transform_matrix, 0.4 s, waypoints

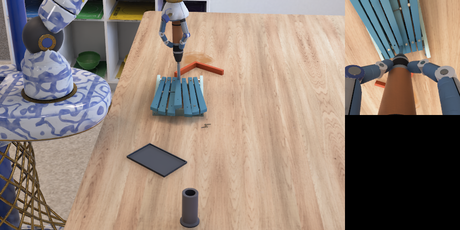R 402 370 170, 5 -5 -100, -70 72 -7, 28, tips 0 -25 146, 16 8 144, -17 15 145. Base. Camera 531 -1468 903, -7 87 -48, 100 8 0
matrix: -0.717 -0.695 0.048 0.402 -0.697 0.716 -0.047 0.370 -0.002 -0.067 -0.998 0.170; gripper: 0.028; thumb: 0.000 -0.025 0.146; index: 0.016 0.008 0.144; middle: -0.017 0.015 0.145
base: 0.000 0.000 0.000

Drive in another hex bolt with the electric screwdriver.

matrix: -0.717 -0.695 0.055 0.400 -0.697 0.714 -0.066 0.370 0.006 -0.086 -0.996 0.151; gripper: 0.013; thumb: 0.000 0.000 0.134; index: -0.007 -0.005 0.129; middle: 0.008 -0.005 0.128
